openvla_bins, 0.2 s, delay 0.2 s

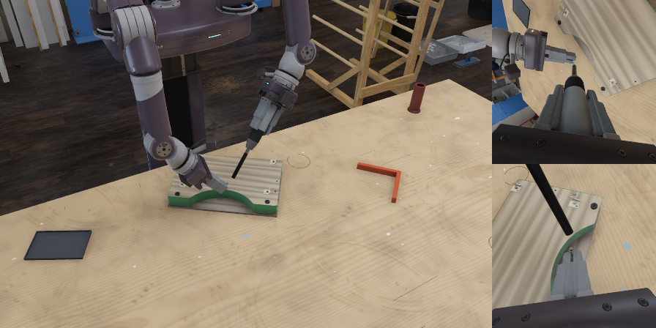R -69 62 1233, 64 49 60, 31 54 -78, 2. L 40 -99 1209, -46 88 9, 72 31 63, 32. Base. Camera 899, -1 -78 -62

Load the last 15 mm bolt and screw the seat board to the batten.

134 123 125 128 128 128 0 128 128 128 128 128 128 60 128 128 128
